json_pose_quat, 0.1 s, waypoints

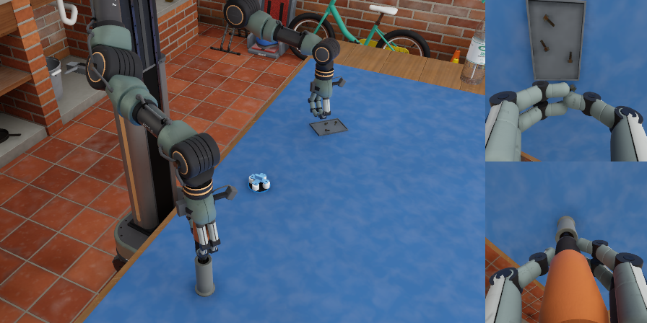R 522 -510 160, 1 0 -100, 87 -50 1, 22, tips 0 -19 145, 12 20 146, -12 19 146. L 473 239 64, 4 -5 -100, 76 -65 6, 0, tips 0 6 129, 12 -5 131, -12 -6 129. Base. Camera 958 -1062 924, -41 68 -61, 85 53 1
{"right": {"position": [0.522, -0.510, 0.160], "rotation": [0.004, 0.866, 0.499, 0.002], "gripper": 0.022, "thumb": [0.000, -0.019, 0.145], "index": [0.012, 0.020, 0.146], "middle": [-0.012, 0.019, 0.146]}, "left": {"position": [0.473, 0.239, 0.064], "rotation": [0.029, 0.908, 0.418, 0.006], "gripper": 0.000, "thumb": [0.000, 0.006, 0.129], "index": [0.012, -0.005, 0.131], "middle": [-0.012, -0.006, 0.129]}, "base": [0.000, 0.000, 0.000]}

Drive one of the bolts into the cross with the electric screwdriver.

{"right": {"position": [0.520, -0.508, 0.228], "rotation": [-0.003, 0.866, 0.500, -0.001], "gripper": 0.008, "thumb": [0.000, 0.004, 0.134], "index": [0.012, 0.002, 0.139], "middle": [-0.012, 0.001, 0.139]}, "left": {"position": [0.471, 0.216, 0.091], "rotation": [0.088, 0.946, 0.311, 0.025], "gripper": 0.001, "thumb": [0.000, 0.004, 0.128], "index": [0.012, -0.002, 0.129], "middle": [-0.012, -0.005, 0.130]}, "base": [0.000, 0.000, -0.001]}
